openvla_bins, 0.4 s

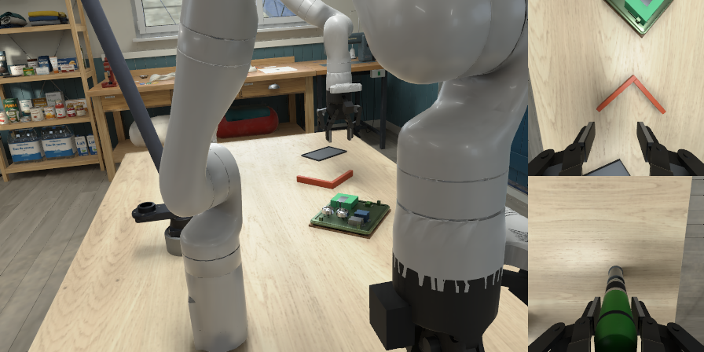R 148 193 369, 10 93 34, 16 33 -93, 42. L 231 -127 1329, 7 94 34, -99 12 -12, 56. Camera 1265, -7 -94 -34

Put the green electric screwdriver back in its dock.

128 127 128 128 128 128 169 128 128 128 128 128 128 169
